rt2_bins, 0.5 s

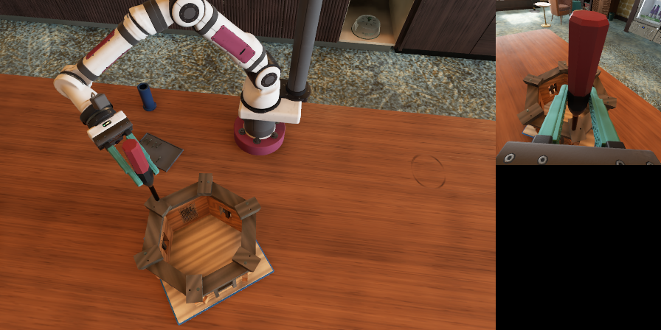R 372 -208 315, 58 69 -43, 77 -64 -1, 30. Camera 707 46 936, -53 -6 -85, -12 99 0

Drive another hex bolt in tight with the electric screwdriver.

0 127 128 127 128 128 128 255
